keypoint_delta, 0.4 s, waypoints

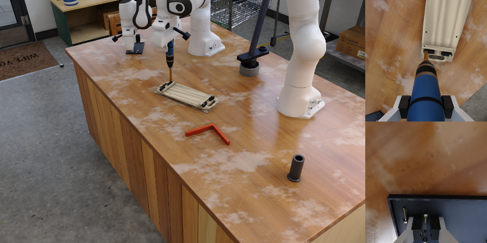R -312 901 1905, 2 100 0, -1 0 100, 10. L -75 705 1505, 2 100 -2, -46 -1 -89, 37. Camera 917, -1 60 80, 100 2 0

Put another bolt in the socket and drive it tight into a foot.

R500500500 L500498500517500533483500467
